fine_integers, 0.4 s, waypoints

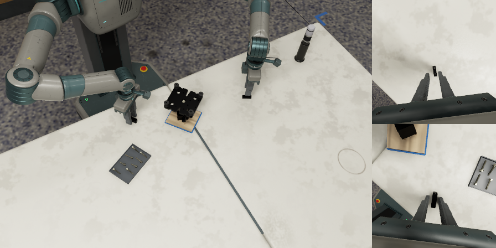R 496 -185 776, 0 0 -100, 50 -87 0, 31. L 687 286 816, -1 0 -100, 78 -62 -1, 29. Base. Camera 1322 -527 2128, -42 32 -85, 59 81 1
49598,-18517,77580,30345,8054,-7,3077,68715,28649,81629,-28233,-13640,81,2868,0,0,0

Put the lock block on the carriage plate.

49606,-18448,77500,30347,8051,1,0,68713,28677,81623,-28238,-13645,84,2868,4,-1,-3
